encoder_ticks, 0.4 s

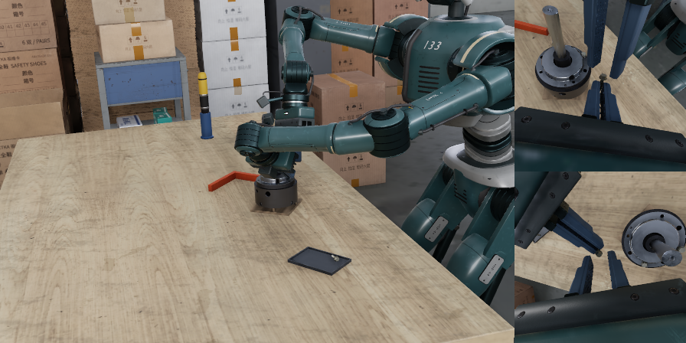R joints 106 26 -112 106 -85 53 61, 452 -11 154, 16 31 -94, 31 -92 -25, 24. L joints 75 17 -82 56 -52 92 -98, 472 12 124, -56 -55 -62, -70 71 0, 4. Torso joints 345. Base. Camera 886 1498 660, -21 -92 -32, -97 24 -6
3259,2344,779,3253,1083,2651,2747,24,2902,2238,1114,2684,1451,3093,931,4,345,0,0,2048

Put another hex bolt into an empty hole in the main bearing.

3251,2336,777,3244,1078,2646,2748,14,2902,2238,1114,2685,1451,3092,932,0,345,0,0,2048
